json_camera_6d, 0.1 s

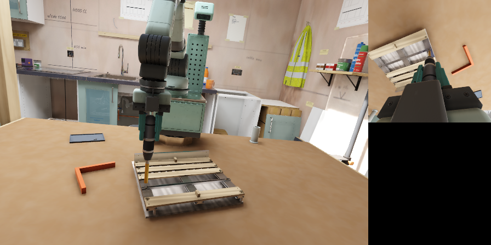R -96 35 587, -11 96 27, -98 -6 -20, 31. Camera 1160, 11 -96 -27
{"arm": {"position": [-0.096, 0.035, 0.587], "rotation": [0.175, 0.286, -0.942, -0.978, -0.057, -0.200], "gripper": 0.031}}

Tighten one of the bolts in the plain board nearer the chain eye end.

{"arm": {"position": [-0.108, 0.019, 0.613], "rotation": [0.175, 0.288, -0.942, -0.978, -0.057, -0.199], "gripper": 0.000}}
